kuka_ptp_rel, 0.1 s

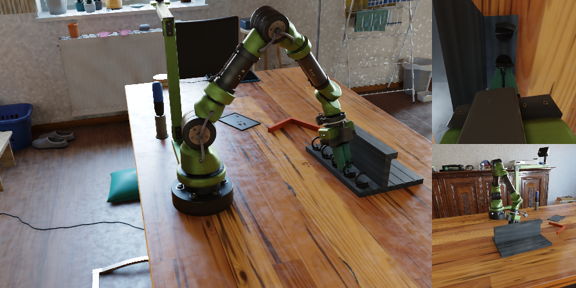R joints 7 32 21 111 -59 48 109, 425 4 798, 16 -29 -94, -96 -28 -8, 10. Camera -171 -1057 1447, 18 88 -44, 97 -22 -4

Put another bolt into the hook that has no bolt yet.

PTP_REL {A1 0.08, A2 -1.27, A3 0.57, A4 -0.09, A5 0.92, A6 1.34, A7 -1.39}
